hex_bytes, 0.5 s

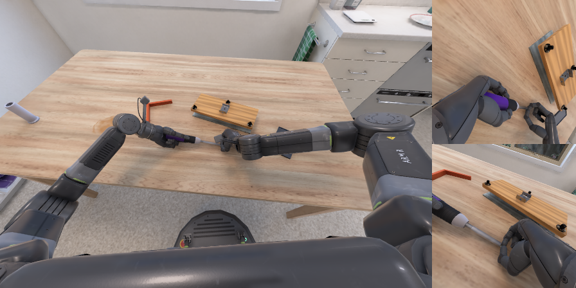R 28 563 347, -38 93 3, 3 -2 100, 0, tips 18 38 106, 20 51 108, 7 45 66, -10 42 59, -22 41 53. L -124 510 351, 96 26 -10, 20 -89 -41, 23, tips 15 -26 124, 23 -63 125, 6 -64 125, -11 -43 56, -22 -42 51. Base. Head -3 53. Camera 560, 0 85 53, 100 -1 0

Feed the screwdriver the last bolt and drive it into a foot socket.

8048057EF800800800FEC80080080080080080080080080080080080080080080080880C80A8417BBBCCEA5800800800800800800800800800800800800800800800800800800800800
